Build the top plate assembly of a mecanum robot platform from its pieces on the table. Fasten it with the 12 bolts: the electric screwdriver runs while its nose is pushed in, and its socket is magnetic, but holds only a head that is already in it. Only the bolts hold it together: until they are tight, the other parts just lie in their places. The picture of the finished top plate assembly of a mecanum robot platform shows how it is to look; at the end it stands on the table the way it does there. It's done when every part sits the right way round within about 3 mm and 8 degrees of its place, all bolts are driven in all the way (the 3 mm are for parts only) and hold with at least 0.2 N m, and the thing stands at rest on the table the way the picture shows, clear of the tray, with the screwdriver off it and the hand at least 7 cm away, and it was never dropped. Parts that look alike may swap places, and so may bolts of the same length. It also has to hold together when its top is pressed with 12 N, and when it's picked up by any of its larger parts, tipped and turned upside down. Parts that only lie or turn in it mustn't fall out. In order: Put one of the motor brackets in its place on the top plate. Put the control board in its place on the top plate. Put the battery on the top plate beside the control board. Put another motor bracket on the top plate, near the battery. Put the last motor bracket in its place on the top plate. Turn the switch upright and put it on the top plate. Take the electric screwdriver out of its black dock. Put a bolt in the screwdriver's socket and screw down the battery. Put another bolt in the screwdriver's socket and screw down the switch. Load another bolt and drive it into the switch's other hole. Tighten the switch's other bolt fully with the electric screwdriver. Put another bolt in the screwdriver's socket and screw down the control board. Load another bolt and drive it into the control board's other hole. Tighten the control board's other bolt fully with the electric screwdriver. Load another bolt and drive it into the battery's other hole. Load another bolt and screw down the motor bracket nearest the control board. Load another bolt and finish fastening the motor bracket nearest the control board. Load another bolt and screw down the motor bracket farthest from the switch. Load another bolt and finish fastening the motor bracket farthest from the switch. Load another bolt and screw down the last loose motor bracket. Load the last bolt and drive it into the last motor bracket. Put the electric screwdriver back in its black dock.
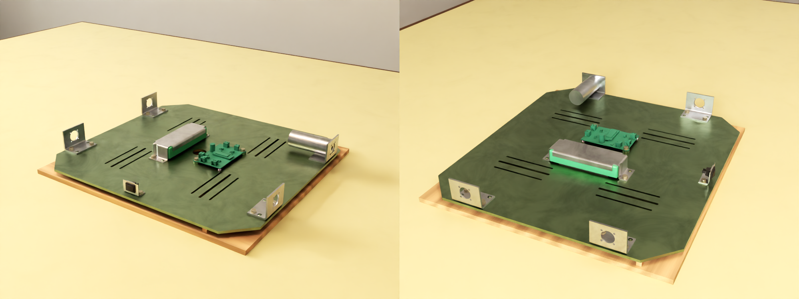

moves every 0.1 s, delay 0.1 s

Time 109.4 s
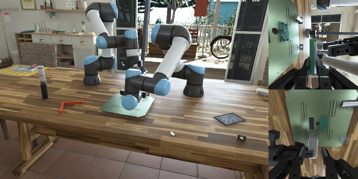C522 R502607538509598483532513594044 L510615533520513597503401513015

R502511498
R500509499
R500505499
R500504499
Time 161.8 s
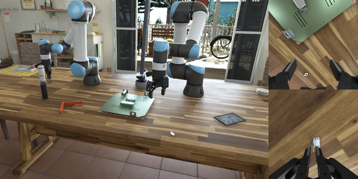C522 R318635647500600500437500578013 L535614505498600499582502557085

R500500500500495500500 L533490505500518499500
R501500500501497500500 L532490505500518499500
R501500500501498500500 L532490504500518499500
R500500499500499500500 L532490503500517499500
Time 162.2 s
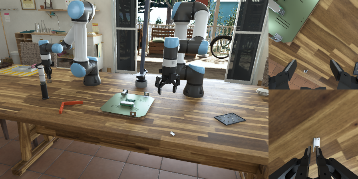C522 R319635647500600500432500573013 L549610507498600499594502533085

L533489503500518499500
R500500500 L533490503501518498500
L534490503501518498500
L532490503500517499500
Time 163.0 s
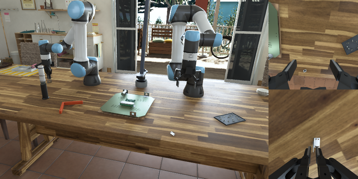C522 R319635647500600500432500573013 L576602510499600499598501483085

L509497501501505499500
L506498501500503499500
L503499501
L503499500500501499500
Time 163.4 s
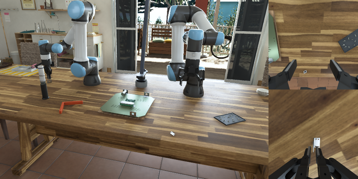C522 R319635647500600500432500573013 L580601511500600500597500476085

L502499500
hold
hold
hold
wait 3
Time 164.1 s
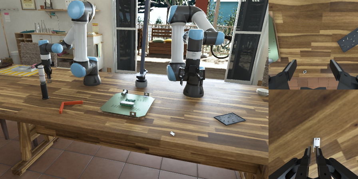C522 R319635647500600500432500573013 L580601511501600500597499475085

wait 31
R500502500
R500507500
R500512500501500500500
R499514500
R500513500
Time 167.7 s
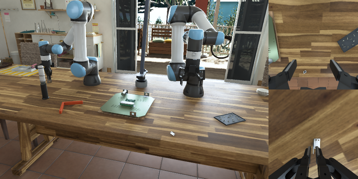C522 R319638647500600501432500573013 L580601511501600500597499475085

R500509500
R500505500
R499503500
R499503500
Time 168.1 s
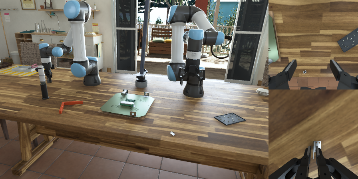C522 R318642647500600501432499573013 L580601511501600500597499475085

hold
hold
hold
hold
hold
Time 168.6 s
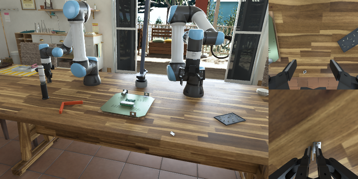C522 R318643647500600501432499573013 L580601511501600500597499475085

R500500500500500500487
hold
hold
hold
hold
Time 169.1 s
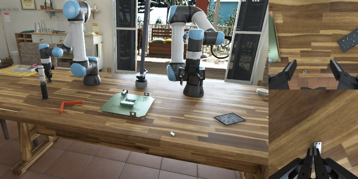C522 R318643647500600501432499573001 L580601511501600500597499475085

hold
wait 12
R500495500 L498503496500501500500
R501487500 L493508489
R505479495500501500500 L489514480500502500500
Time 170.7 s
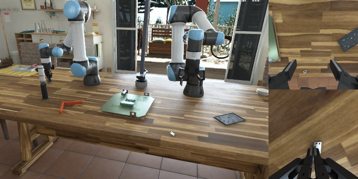C522 R318641647500600501432499573001 L580601510501600500597499474085

R513476487500503500500 L486519471500503500500
R523480477500505500500 L483523466500503501500
R532489469500507500500 L482524465500503501500
R536495466500507500500 L481524465499504501500
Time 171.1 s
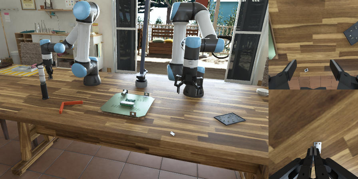C522 R326633640499600501436498577001 L573610497500600501596500471085

R537497466500507499500 L480523465499504500500
R537497466499508499500 L479523465499503500500
R537496466499508499500 L479524465499503501500
R537497465499508499500 L479525465499504501500
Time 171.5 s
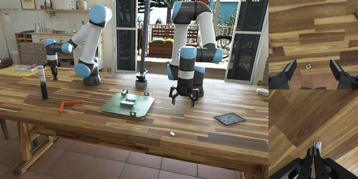C522 R342631625499600502445498584001 L565620482501600501594499466085

R537498465499508499500 L480524465499504501500
R536498466499508499500 L481522467499503501500
R536498466499508499500 L482520469499503501500
R535498465499508499500 L485516476
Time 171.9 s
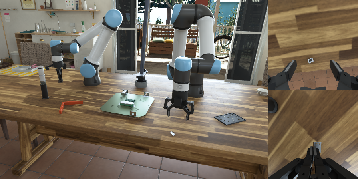C522 R360630609499600502457498590001 L555631466500600501592500460085

R534498464499507500500 L489511483499502500500
R536497463499507500500 L493507489
R536497465499508499500 L496504493
R536497466499508499500 L498502495
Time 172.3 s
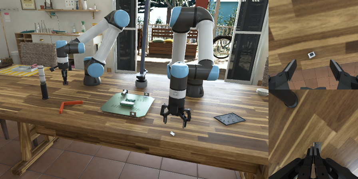C522 R375629594498600502468498595001 L552635460501600501591500459085

R536498465499508499500 L498502497
R535499464499508499500 L499501498
R536500464499507499500 L499500499
R537501463499507499500
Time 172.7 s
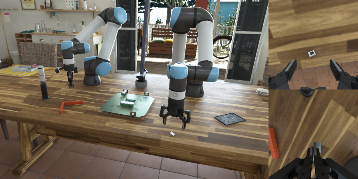C522 R388628581498600502478498597001 L551635459501600500591500459085

R537502463498508499500
R536504464498508499500
R537505464499508499500
R537505463499508499500
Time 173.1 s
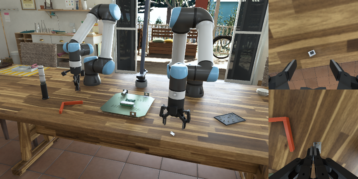C522 R404629565498600501489499599001 L551635459501600500591500459085

R535505464499508499500
R535505464499508499500
R536504464499508499500
R537504465499507499500
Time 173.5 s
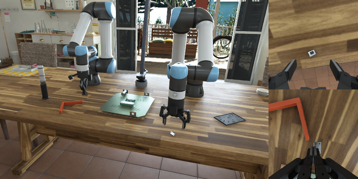C522 R422631548498600501502499600001 L551635459501600500591500459085

R536504466499508499500
R536504466499508499500
R536503465499507499500
R536504463499508499500
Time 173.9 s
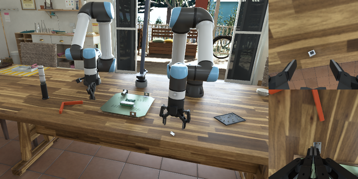C522 R436632535499600501512499599001 L551635459501600500591500459085

R535504464499508499500
R535505465499507499500
R532505468499507500500
R527505474499506500500
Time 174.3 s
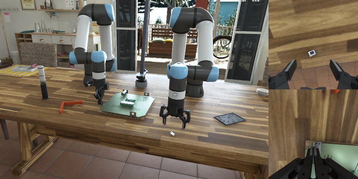C522 R451634521499600501523500597001 L551635459501600500591500459085

R520504481499504499500
R513502487499503499500
R508502491
R505502494
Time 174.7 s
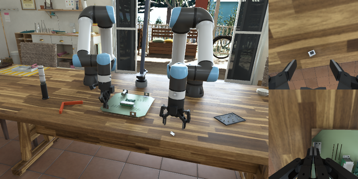C522 R459635513499600500529500596001 L551635459501600500591500459085

R503502496
R502500498499501500500
hold
hold
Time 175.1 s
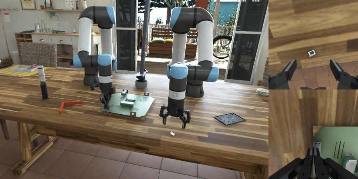C522 R460636512499600499530501595001 L551635459500600500591500459085

hold
R500500500
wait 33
R500501500
R502504499500500499500
R503506499
R502505499500500499500
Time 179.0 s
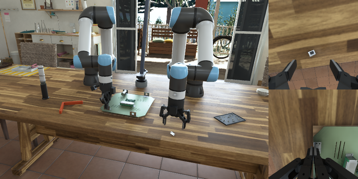C522 R460637512500600499530501595001 L551635459500600500591500459085

R501503500500500499500
R500503500
R500503500
R500503500
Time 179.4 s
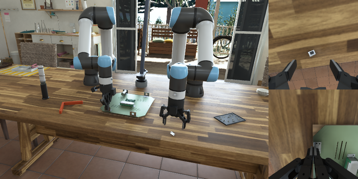C522 R461638512501600500530500595001 L551635459500600500591500459085

R500502500
hold
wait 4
R501502500500500500514
R501501500500500500507
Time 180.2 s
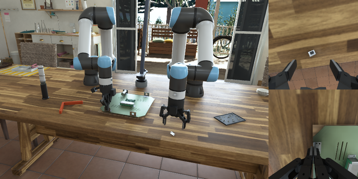C522 R461639512501600500530500595001 L551635459500600500591500459085

hold
hold
hold
hold
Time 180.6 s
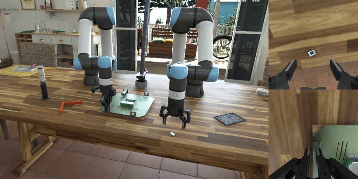C522 R461639512501600500530500595013 L551635459500600500591500459085

R500499499
R500492499
R500485500
R500482500
R500485501
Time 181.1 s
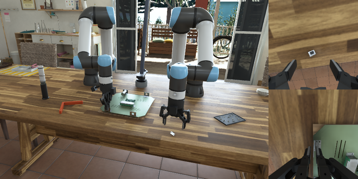C522 R461636511501600500530500595013 L551635459500600500591500459085

R500491500
hold
hold
hold
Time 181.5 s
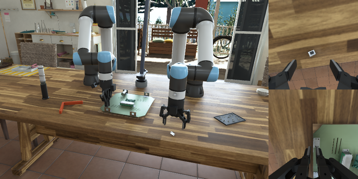C522 R461632512501600500530500595013 L551635459500600500591500459085

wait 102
L500500500500500500460
L500500499500496500460
L500500499500491500460
L500500498500486500460
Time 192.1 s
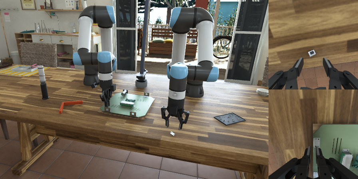C522 R461632512501600500530500595013 L551635459500600500592500461042

L500500497500483500467
L500500496500482500500
L501499496500482500500
L501499497500482500500
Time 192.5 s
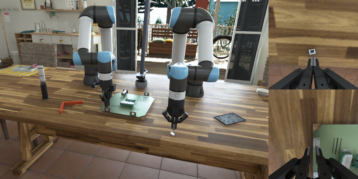C522 R461632511501600500530500595013 L551635458500600500599500487000

L500500497500482500500
L500500496500482500500
L500500496499481500500
L500499496499482500500
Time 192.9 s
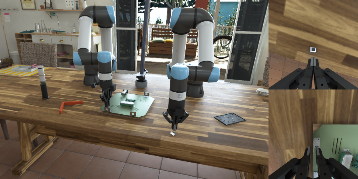C522 R461632511501600500530500595013 L551635456500600500599500511000

L500500496500483500500
L501501496500485500500
L500503498500489500500
L500506499500494500500
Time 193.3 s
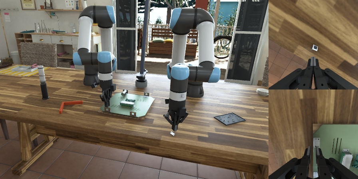C522 R461632511501600500530500595013 L551635455500600500593500536000

L500510501
L500511502
L498509502
L498506502
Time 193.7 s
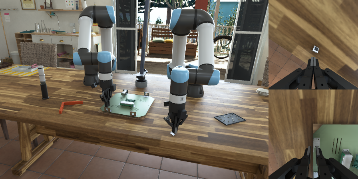C522 R461632512501600500530500595013 L551639455500600500591500541000

L498503503
L498501504
L498500504
L499500504
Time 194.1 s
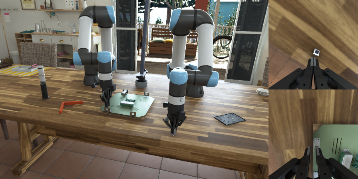C522 R461632511501600500530500595013 L550640456500600500591500541000

L499500504
L498500504
L498499504
L499498503
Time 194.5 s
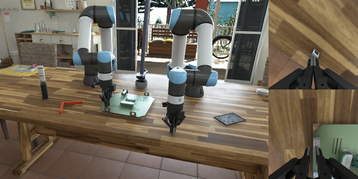C522 R461632512501600500530500595013 L550641458500600500591500541000

L499496502
L500495501
L500494501500500500540
L500490500500500500540
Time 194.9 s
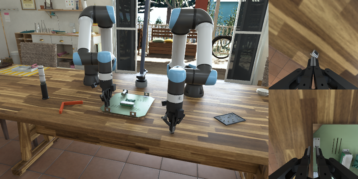C522 R461632512501600500530500595013 L549639459500600500591500541000

L500487500500500500540
L500488499500500500529
L500492500
L500495501
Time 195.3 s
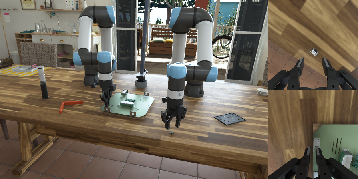C522 R461632511501600500530500595013 L549634459500600500591500541062

L500497501
L500499500
hold
hold
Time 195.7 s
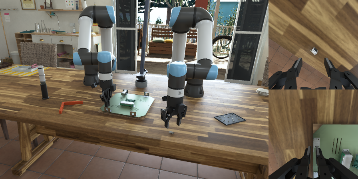C522 R461632511501600500530500595013 L549633459500600500591500541060

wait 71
R499497501 L500500500500499500473
R498486501 L500500500501495500500
R495478503500497500540 L499501500501491500500
R487480510500490500540 L499501500501486499500
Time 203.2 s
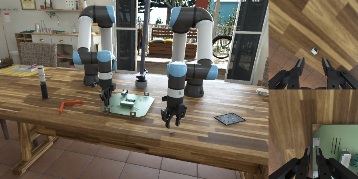C522 R461629512501600500530500595013 L549633459500600500590500544033

R479485517500484500540 L500501500501483499500
R475489519500481500533 L500501500501482499500
R473490519500481500500 L500501500501482499500
R473490519500481501500 L499501500501482499500
